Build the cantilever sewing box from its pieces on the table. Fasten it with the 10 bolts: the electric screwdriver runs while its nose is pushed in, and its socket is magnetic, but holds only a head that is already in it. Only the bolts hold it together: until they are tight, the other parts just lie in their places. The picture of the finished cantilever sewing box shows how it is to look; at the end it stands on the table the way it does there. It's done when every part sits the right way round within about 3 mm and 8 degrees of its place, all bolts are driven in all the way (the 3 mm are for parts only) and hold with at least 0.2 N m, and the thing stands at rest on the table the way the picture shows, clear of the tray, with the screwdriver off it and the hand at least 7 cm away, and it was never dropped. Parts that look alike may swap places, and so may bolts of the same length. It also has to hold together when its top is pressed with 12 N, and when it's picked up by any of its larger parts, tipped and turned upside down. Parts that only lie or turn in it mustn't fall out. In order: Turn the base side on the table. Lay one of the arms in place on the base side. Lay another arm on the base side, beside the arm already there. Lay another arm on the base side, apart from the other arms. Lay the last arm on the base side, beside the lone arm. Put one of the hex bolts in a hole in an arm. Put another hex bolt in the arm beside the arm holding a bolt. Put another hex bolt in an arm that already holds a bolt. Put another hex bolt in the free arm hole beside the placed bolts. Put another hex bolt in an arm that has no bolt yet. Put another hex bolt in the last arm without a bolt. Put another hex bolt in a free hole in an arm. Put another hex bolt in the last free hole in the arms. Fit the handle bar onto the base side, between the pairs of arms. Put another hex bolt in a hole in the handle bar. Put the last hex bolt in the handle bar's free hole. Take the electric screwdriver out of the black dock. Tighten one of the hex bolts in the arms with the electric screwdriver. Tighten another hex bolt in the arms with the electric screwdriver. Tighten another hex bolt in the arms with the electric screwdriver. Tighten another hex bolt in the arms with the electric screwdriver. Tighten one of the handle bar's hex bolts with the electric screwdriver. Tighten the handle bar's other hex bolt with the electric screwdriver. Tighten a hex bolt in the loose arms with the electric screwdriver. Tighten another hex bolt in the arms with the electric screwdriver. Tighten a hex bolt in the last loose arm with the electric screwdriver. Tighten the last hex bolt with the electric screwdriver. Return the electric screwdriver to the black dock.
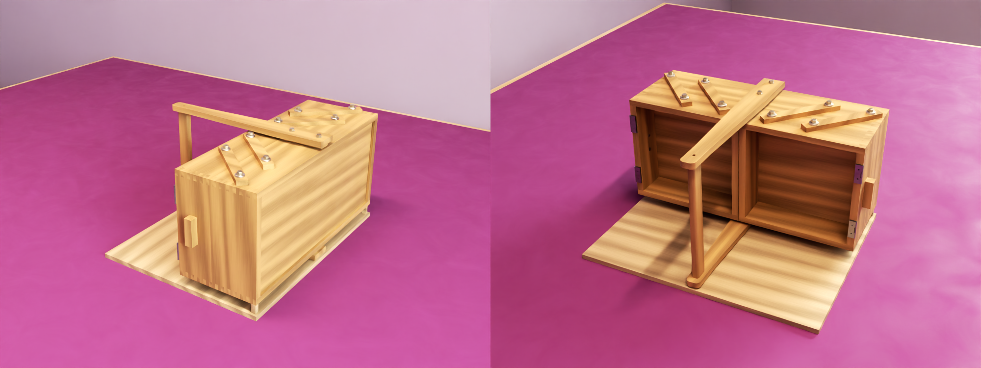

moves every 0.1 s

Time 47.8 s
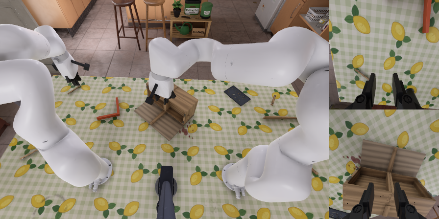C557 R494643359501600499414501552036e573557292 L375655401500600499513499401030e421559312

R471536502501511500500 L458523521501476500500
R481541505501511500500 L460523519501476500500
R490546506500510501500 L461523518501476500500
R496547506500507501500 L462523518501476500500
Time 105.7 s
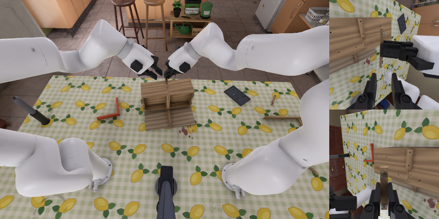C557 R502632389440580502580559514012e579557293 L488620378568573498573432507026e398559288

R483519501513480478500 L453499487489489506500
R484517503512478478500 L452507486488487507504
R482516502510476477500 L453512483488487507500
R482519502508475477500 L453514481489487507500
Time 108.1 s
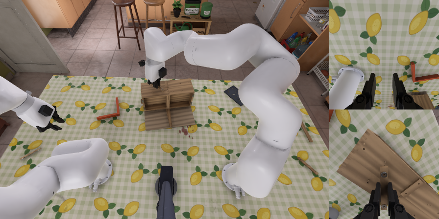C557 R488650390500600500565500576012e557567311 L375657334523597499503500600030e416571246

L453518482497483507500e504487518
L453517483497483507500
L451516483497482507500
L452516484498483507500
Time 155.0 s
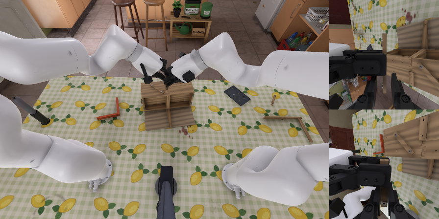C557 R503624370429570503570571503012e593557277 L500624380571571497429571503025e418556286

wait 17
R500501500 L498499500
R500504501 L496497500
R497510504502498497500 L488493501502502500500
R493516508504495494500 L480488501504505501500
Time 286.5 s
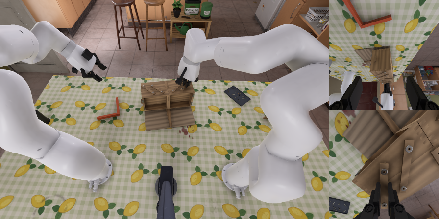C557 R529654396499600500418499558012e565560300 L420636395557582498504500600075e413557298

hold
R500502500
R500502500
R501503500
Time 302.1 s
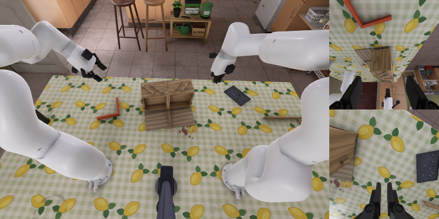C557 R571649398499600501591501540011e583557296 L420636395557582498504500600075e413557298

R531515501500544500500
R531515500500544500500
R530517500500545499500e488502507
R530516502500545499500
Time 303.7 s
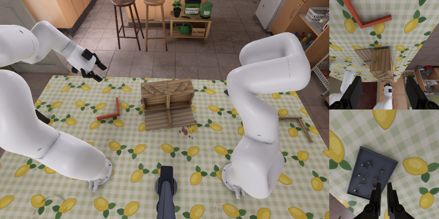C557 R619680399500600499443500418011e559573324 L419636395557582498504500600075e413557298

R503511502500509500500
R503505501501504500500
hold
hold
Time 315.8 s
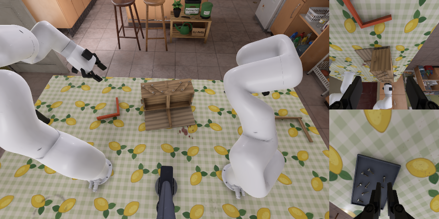C557 R621684399500600500436500423011e559575327 L419636395557582498504500600075e413557298

R503513496500505500500
R504515495500505500500
R503514497500505500500
R502511498
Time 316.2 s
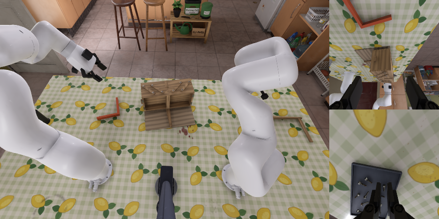C557 R622690398500600500431500428011e559578329 L419636395557582498504500600075e413557298

R500509498
R501507499
R501506499
R501504499
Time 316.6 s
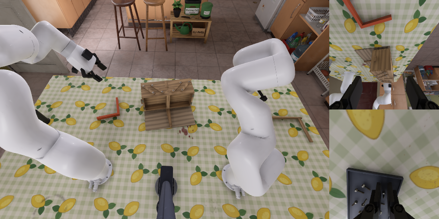C557 R622693397500600500430500429011e559579331 L420636395557582498504500600075e413557298

hold
R500502499
R500501500500501500500
R500501500
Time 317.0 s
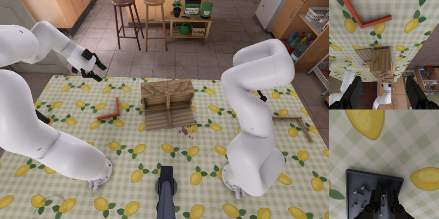C557 R622694397500600500430500429011e559579331 L420636395557582498504500600075e413557298

R500501500500500500495
R500501500500500500495
R500501500500500500495
hold
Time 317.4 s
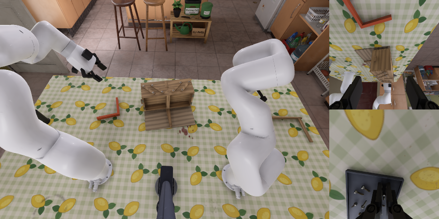C557 R622694397500600500429500429007e559579331 L420636395557582498504500600075e413557298

hold
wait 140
R499499500
R498495500500499500500
R493485501499494501500
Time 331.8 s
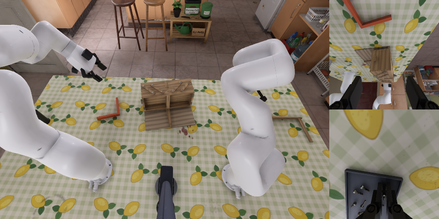C557 R622693397500600500430500429006e559579331 L420636395557582498504500600075e413557298

R487475501498488503500
R477467502497478506500
R470464500496469509500
R462463501496462512500e513483481
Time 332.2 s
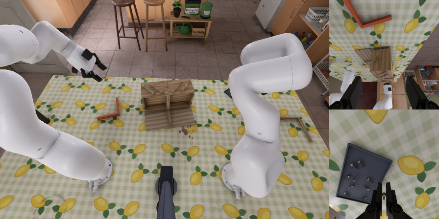C557 R613681397493600495454493412006e562571323 L420636395557582498504500600075e413557298

R459466500497459514500
R456467500498457516500
R458467499500458517500
R458468499501458518500
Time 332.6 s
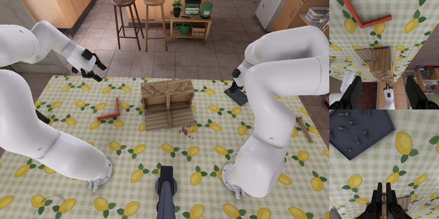C557 R598669397480597486506487401006e568566317 L420636395557582498504500600075e413557298

R458469500503459519500
R454469502505460520500
R452469503506462521500
R451470503507462522500
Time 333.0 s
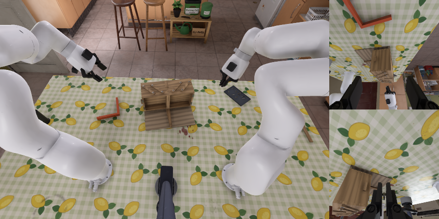C557 R578655397465590474566504425006e572565316 L420636395557582498504500600075e413557298

R451471502509462524500e498505509
R451476501510464525500
R449481501511465526500
R448486500513467527500
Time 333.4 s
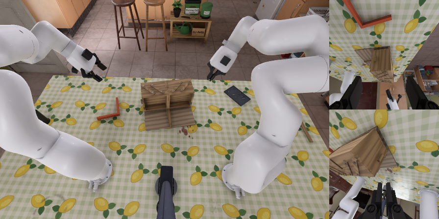C557 R557644398452580464587540471006e571567319 L420636395557582498504500600075e413557298

R449491500514468527500
R448496499515469528500
R446499498516470529500
R447500499518473531500
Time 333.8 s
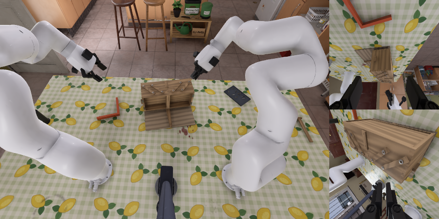C557 R536642397441567455567572520006e570570324 L419636395557582498504500600075e413557298

R446498500519474532500e491512513
R447499501520476531500
R447499502521477531500
R447500502522479533500
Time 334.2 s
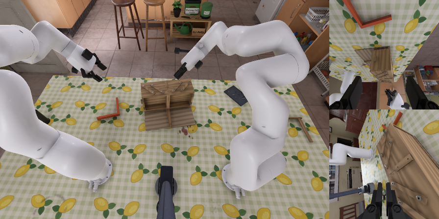C557 R513641398432552449516579559006e566575330 L420636395557582498504500600075e413557298

R449500500521481533500
R448499500523483534500
R446500500524484534500
R447502501524487534500
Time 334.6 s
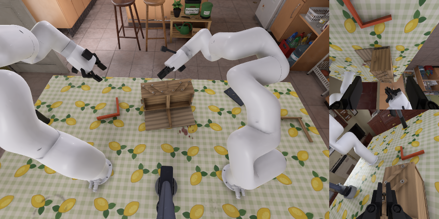C557 R491641398425535444465551578006e563583337 L419636395557582498504500600075e413557298

R449505500523489533500e486525515
R460510499519492528500
R467513497516494523500
R480516497510498514500
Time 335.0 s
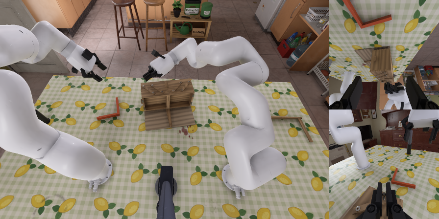C557 R474644397422520441441508580006e558593343 L420636395557582498504500600075e413557298

R489513497506499508500
R495508497
R498506497
hold
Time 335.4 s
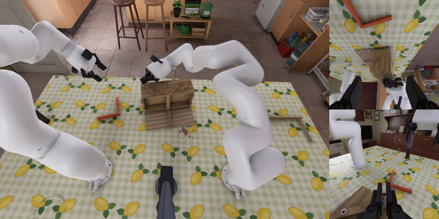C557 R470648396421517441440499580006e557595343 L419636395557582498504500600075e413557298

hold
hold
hold
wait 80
R500502500
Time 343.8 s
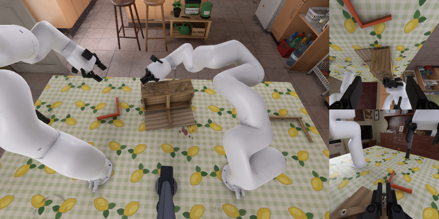C557 R471648396421517441440500580006e557595343 L420636395557582498504500600075e413557298

R500503500
R500504499
R500503500
R500503500
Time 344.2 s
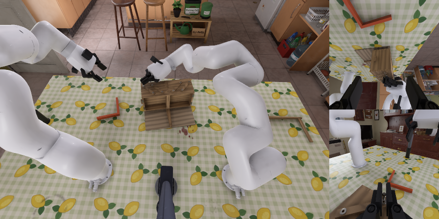C557 R471649396421517441440500580006e557595343 L420636395557582498504500600075e413557298

R500503500
R500502500
R500502501
R501502501
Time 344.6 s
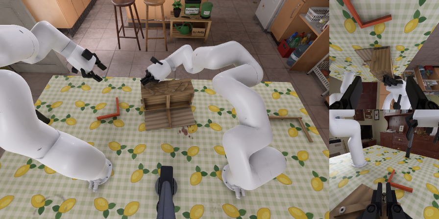C557 R471650396421517441440500580006e557596344 L420636395557582498504500600075e413557298

hold
R501502500
hold
R501503500
R501504500
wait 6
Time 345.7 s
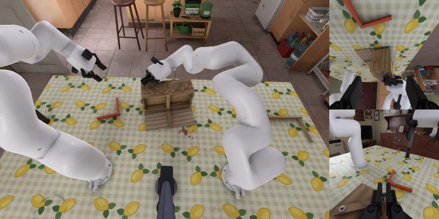C557 R471651396421517441440499580006e557596344 L420636395557582498504500600075e413557298

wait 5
R501501501
R501500501
R501499500
R501499499
hold
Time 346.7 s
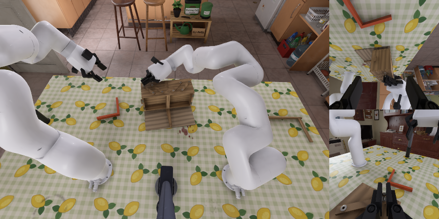C557 R471650396421517441440500580006e558596344 L420636395557582498504500600075e413557298

R499500499
R499501499
R499502499
hold
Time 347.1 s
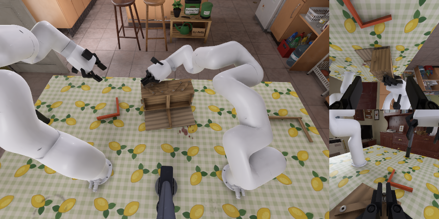C557 R471651396421517441440500580006e557596344 L420636395557582498504500600075e413557298

R500502499
R500502500
R500503500
hold
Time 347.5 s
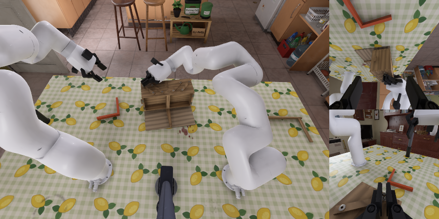C557 R471652396421517441440500580006e557596344 L420636395557582498504500600075e413557298

hold
hold
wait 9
R500500500500500500506
hold
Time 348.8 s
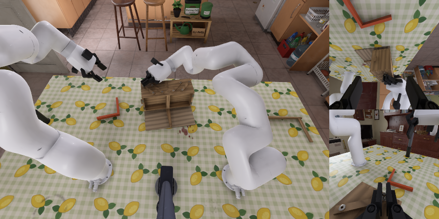C557 R471652396421517441440500580007e557596344 L420636395557582498504500600075e413557298

hold
hold
hold
hold
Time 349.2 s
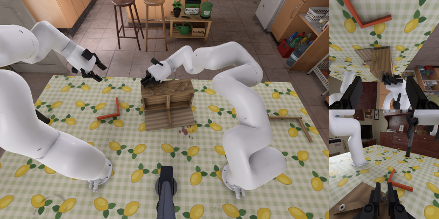C557 R471652396421517441440500580012e557596344 L420636395557582498504500600075e413557298

hold
hold
hold
hold
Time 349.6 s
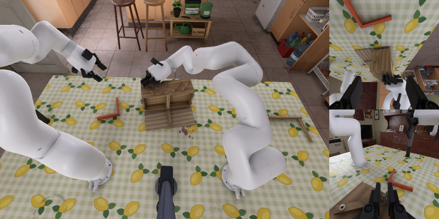C557 R471652396421517441440500580013e557596344 L420636395557582498504500600075e413557298

hold
hold
hold
hold
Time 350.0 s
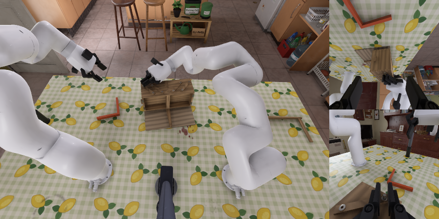C557 R471652396421517441440500580013e557596344 L420636395557582498504500600075e413557298

hold
hold
hold
hold
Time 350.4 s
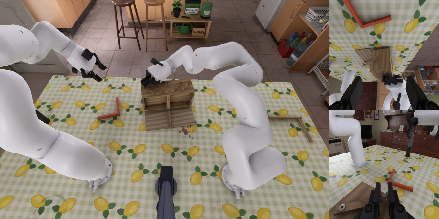C557 R471652396421517441440500580013e557596344 L420636395557582498504500600075e413557298

hold
hold
hold
hold
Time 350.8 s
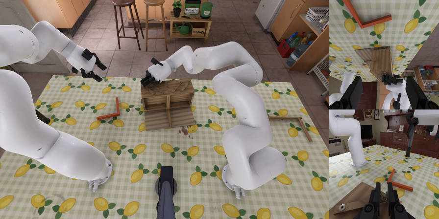C557 R471652396421517441440500580013e557596344 L420636395557582498504500600075e413557298

hold
hold
hold
hold
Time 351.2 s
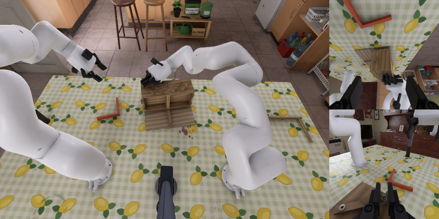C557 R471652396421517441440500580013e557596344 L420636395557582498504500600075e413557298

hold
hold
hold
hold
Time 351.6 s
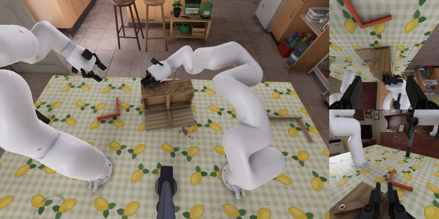C557 R471652396421517441440500580013e557596344 L420636395557582498504500600075e413557298

hold
hold
hold
hold
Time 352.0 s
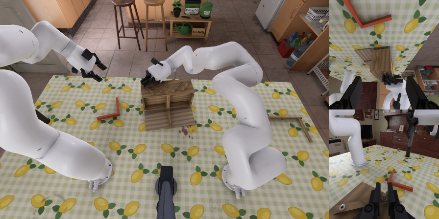C557 R471652396421517441440500580013e557596344 L420636395557582498504500600075e413557298

hold
hold
hold
hold
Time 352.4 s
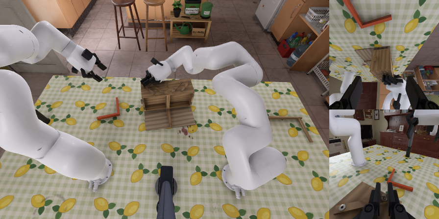C557 R471652396421517441440500580013e557596344 L420636395557582498504500600075e413557298

hold
hold
hold
hold
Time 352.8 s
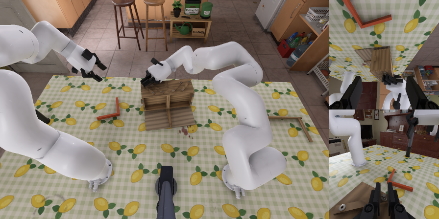C557 R471652396421517441440500580013e557596344 L420636395557582498504500600075e413557298

hold
hold
hold
hold
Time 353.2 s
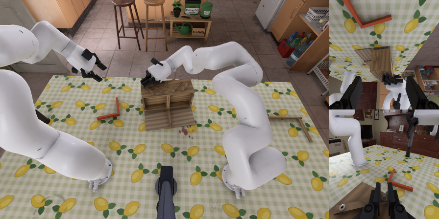C557 R471652396421517441440500580013e557596344 L420636395557582498504500600075e413557298

hold
hold
hold
hold
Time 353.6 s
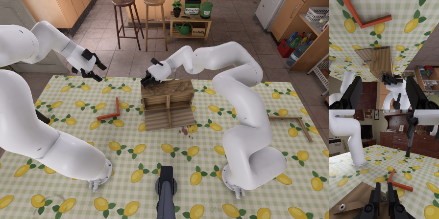C557 R471652396421517441440500580013e557596344 L420636395557582498504500600075e413557298

hold
hold
hold
hold
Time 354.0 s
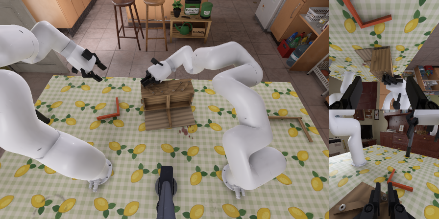C557 R471652396421517441440500580013e557596344 L420636395557582498504500600075e413557298

hold
hold
hold
hold
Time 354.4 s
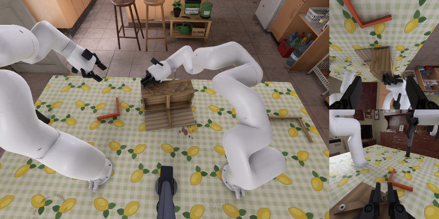C557 R471652396421517441440500580013e557596344 L420636395557582498504500600075e413557298

hold
hold
hold
hold
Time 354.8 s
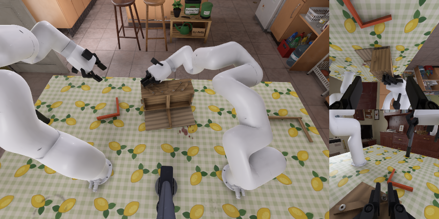C557 R471652396421517441440500580013e557596344 L420636395557582498504500600075e413557298

hold
hold
hold
hold
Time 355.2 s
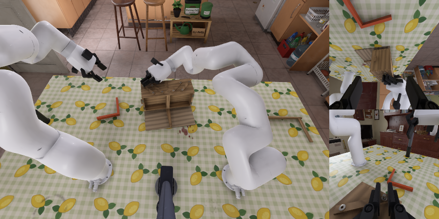C557 R471652396421517441440500580013e557596344 L420636395557582498504500600075e413557298

hold
hold
hold
hold
